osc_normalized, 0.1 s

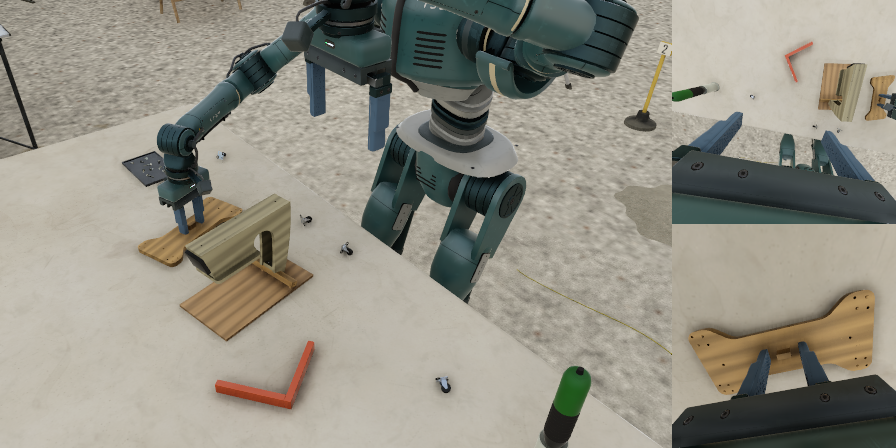R 520 -243 25, 0 0 -100, 94 34 0, 40. L 481 260 462, 0 0 -100, 0 -100 0, 110. Base. Camera 902 787 800, -49 -64 -60, -79 61 0

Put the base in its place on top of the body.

[0.000, 0.000, 0.000, 0.000, 0.000, 0.000, 1.00, 0.000, 0.000, 0.000, 0.000, 0.000, 0.000, -1.00, 0.000, 0.000, 0.000]
